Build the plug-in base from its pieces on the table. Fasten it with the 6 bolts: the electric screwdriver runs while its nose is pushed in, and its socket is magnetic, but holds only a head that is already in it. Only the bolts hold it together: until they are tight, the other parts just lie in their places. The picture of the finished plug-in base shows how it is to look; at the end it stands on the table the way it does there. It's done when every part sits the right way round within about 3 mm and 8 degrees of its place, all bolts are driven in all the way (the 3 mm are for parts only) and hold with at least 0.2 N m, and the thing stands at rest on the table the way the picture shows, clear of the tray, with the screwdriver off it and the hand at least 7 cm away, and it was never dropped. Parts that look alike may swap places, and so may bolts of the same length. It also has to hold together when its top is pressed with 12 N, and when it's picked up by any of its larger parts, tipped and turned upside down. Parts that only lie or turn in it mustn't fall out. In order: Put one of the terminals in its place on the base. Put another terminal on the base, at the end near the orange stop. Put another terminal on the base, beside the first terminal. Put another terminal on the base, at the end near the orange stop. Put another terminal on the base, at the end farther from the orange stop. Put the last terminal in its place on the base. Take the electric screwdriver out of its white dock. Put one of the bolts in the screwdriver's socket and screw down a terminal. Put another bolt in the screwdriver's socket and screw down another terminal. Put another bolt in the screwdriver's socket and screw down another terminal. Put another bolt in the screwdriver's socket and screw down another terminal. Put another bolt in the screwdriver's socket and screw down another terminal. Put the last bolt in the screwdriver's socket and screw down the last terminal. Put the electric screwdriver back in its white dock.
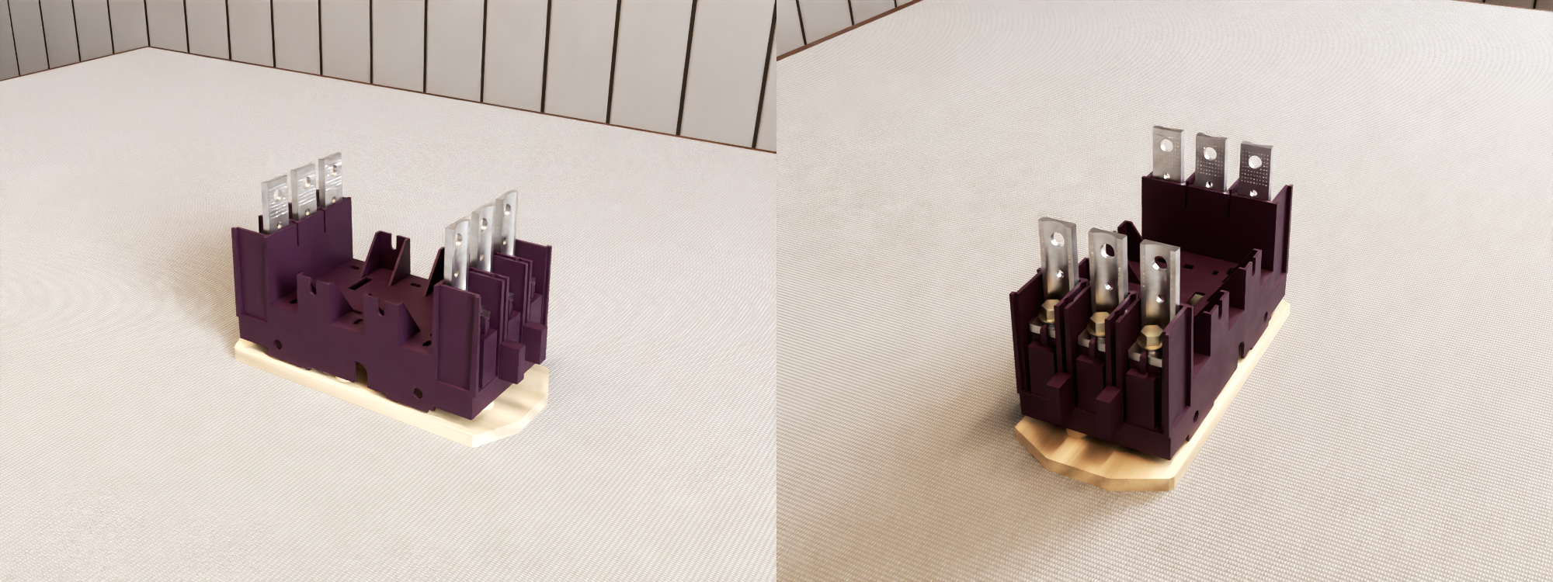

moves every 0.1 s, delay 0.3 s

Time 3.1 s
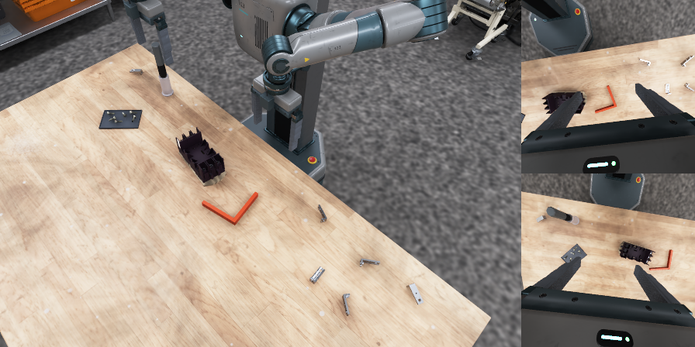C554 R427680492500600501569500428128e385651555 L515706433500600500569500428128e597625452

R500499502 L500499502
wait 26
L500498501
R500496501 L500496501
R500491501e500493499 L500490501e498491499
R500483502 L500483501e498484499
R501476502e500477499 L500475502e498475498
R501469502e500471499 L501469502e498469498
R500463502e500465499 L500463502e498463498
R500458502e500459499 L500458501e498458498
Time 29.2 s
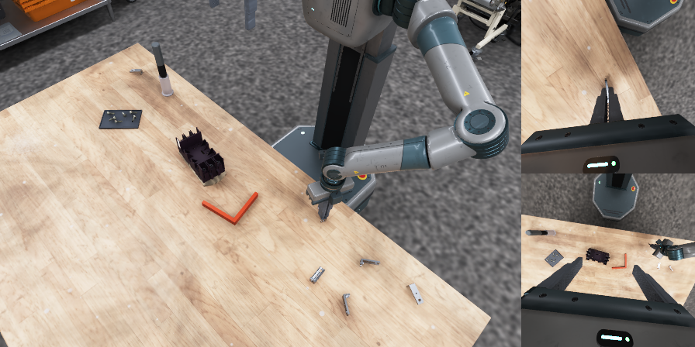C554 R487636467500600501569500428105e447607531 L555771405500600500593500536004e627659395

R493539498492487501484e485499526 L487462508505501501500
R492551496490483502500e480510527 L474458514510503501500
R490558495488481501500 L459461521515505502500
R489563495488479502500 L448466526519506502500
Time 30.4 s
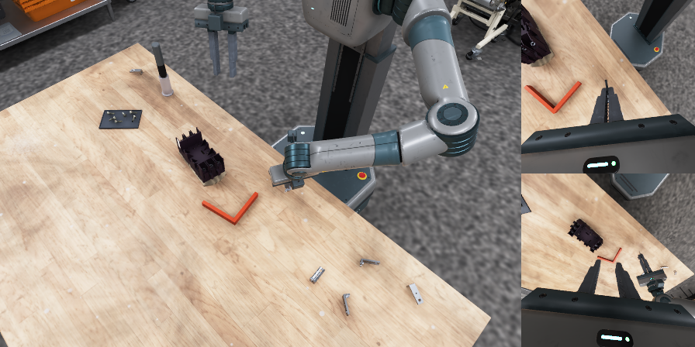C554 R480679462501596472596491472036e431626548 L524746420497592539597493523004e608655393

R492558494488482506500 L442473530522505506500e444521515
R494553494490485505500 L443473531522504506500
R496544492492490504500e499533511 L442473530522504506500
R498537490495494503500 L443474529522504506500
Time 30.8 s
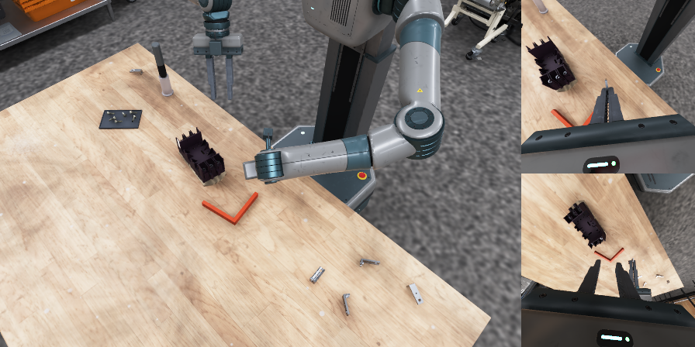C554 R476699460502591459600496494036e427643555 L506738429495580560598493516004e593660396

R500527489 L447476528521504506500
R501520491 L453480527518503506500
R502511494 L464487527514502505500
L477496527509501503500
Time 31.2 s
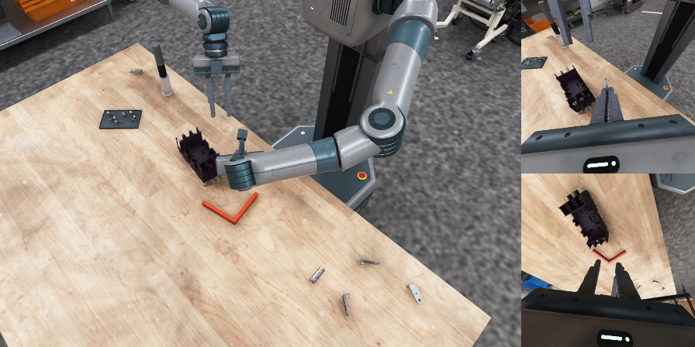C554 R475713457503588452600500506036e426654560 L487730438495563578599496510004e575666402

L489502524
L496505519
L499504512
L500502507
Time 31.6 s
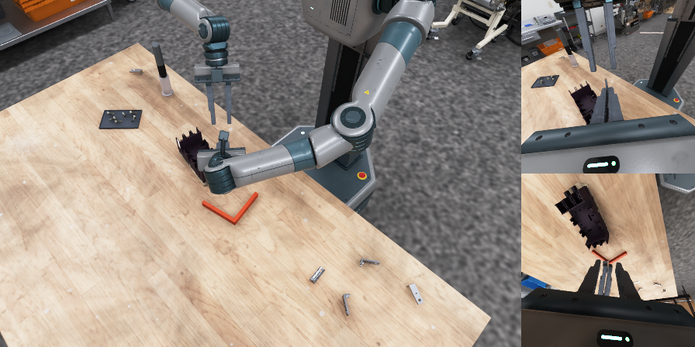C554 R475717455503588452600500507036e427658558 L476726446494550586600500507004e561672410

hold
hold
hold
hold
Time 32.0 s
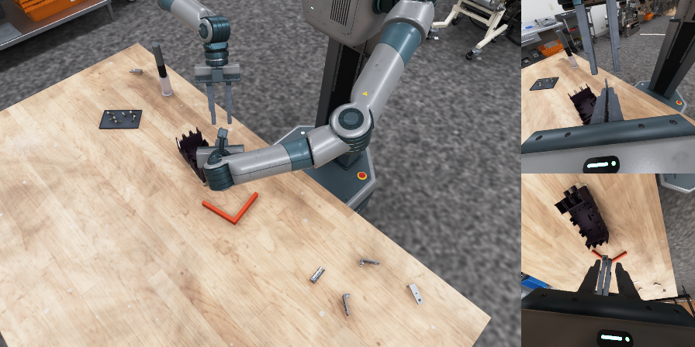C554 R475717455503588452600500506036e427658558 L475728450494549587600500507004e560674411

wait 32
R501501500
R500503498
R500507496499500500500
R500510494
R501513493
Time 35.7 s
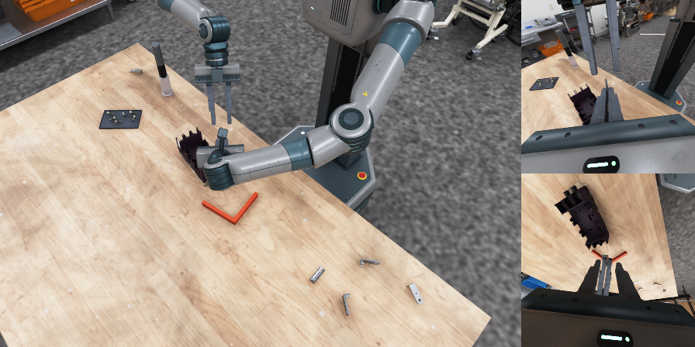C554 R475717455503588452600500506036e427658558 L475728450494549587600500507004e560675411

R501513492499500499500
R502512493
R501509494
R501506496
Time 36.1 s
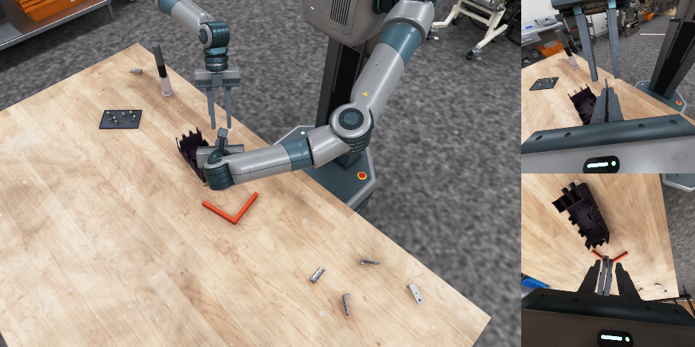C554 R475721452503587451600500507036e427660557 L475728450494549587600500507004e560675411

hold
R501501500
hold
R501499501500500501464
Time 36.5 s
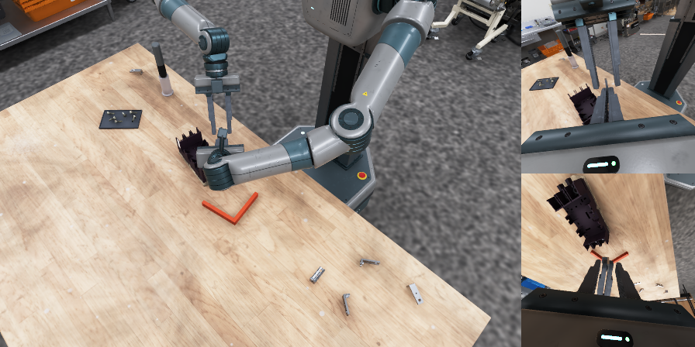C554 R475724451504587451600499506036e428662556 L475728450494549587600500507004e560675411

hold
hold
hold
hold
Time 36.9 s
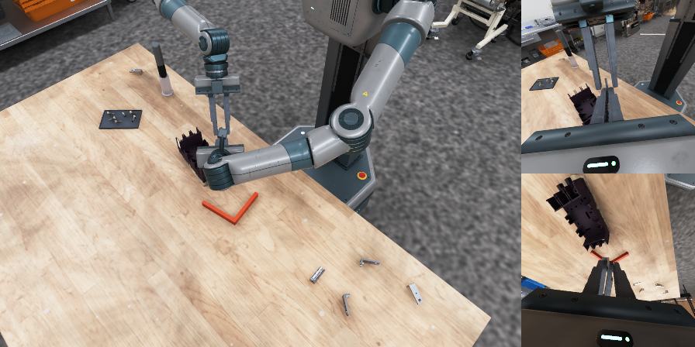C554 R475724450503587451600500506010e428663556 L475728450494549587600500507004e560675411

hold
hold
hold
hold
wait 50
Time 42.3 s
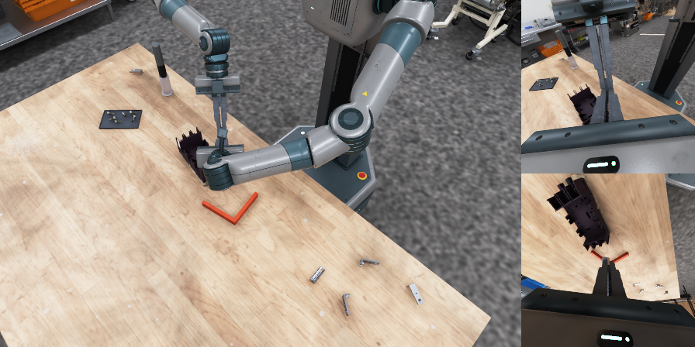C554 R475724450503587451600500507004e428662556 L475728450494549587600500507004e560675411

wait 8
L501499501500500500540
L501499501500500500540
L501499501500500500539
hold
hold
L501497497
L501494492
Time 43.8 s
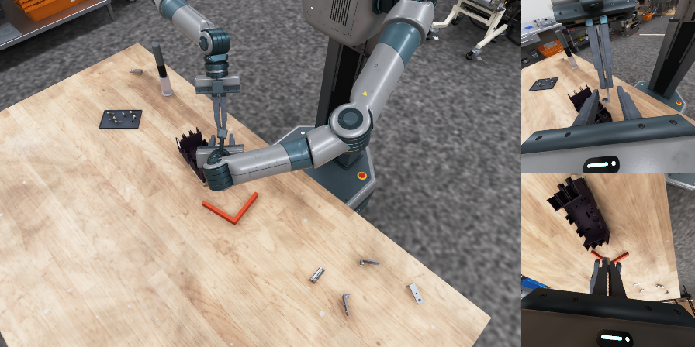C554 R475724450503587451600500506004e428662556 L475728450494549587600500507050e560675411

R499499502501502499500 L503489481499500501500e495490499
R496500504502504498500 L507485471498500501500
R489500508505509496500 L516489458494502503500
R482500513508515495500 L526497450489504505500
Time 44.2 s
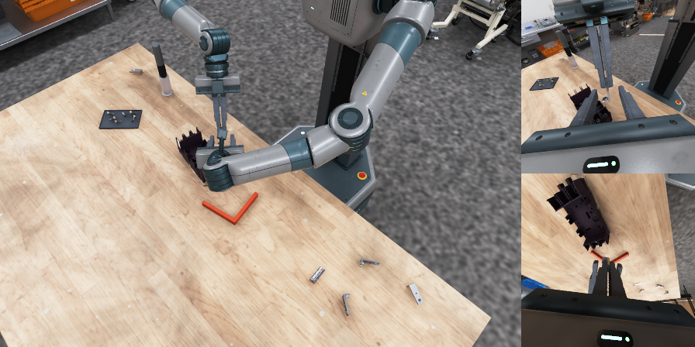C554 R475724450503587451600500506004e428662556 L475727448494549587600500507050e560674411

R475501519512521492500 L535507444484506507500
R469502523515527491500 L541513443481508508500e526483483
R465502526518532490500 L544517443480509508500
R461502528519535490500 L544519444480509508500
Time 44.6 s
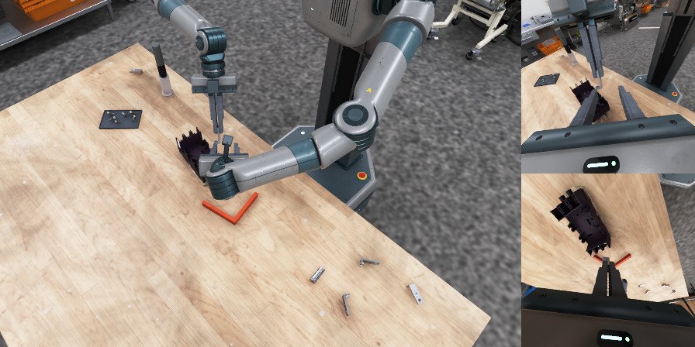C554 R471724453502590455600496496004e428662556 L480725435494555583600504504050e561670409

R460502528519536491500 L545521445480509507500
R459502528519536493500 L545521445480510507500e533488486
R461502527519535495500 L545521445479510506500
R465503526518533497500 L545521444479511506500
